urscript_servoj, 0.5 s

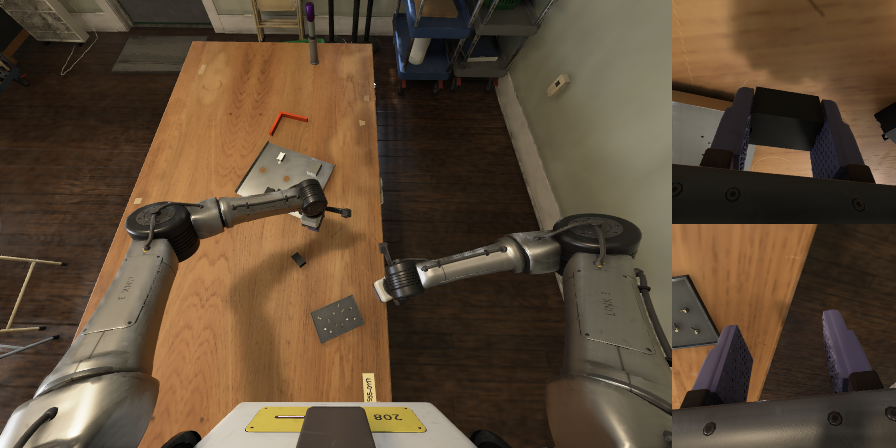R joints 69 40 -118 131 48 -73 78, 279 -152 98, -1 -1 -100, 41 -91 0, 56. L joints 64 21 -96 85 66 -73 -39, 502 68 69, 0 0 -100, -95 30 0, 44. Torso joints 414. Base. Head 0 69. Camera 216 0 777, 36 0 -93, 0 -100 0
servoj([1.1994, 0.6957, -2.0553, 2.2895, 0.8453, -1.2696, 1.3566]) # right
rq_move(103) # right
servoj([1.1130, 0.3740, -1.6793, 1.4769, 1.1565, -1.2724, -0.6844]) # left
rq_move(135) # left
set_torso([0.414])
set_base([0.000, 0.000, 0.0000])
set_head([0.0020, 1.2000])

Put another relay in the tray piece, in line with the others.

servoj([1.1979, 0.6947, -2.0564, 2.2873, 0.8435, -1.2697, 1.3565]) # right
servoj([1.1517, 0.4466, -1.6496, 1.2600, 1.2767, -1.2159, -1.0606]) # left
rq_move(162) # left
set_torso([0.415])
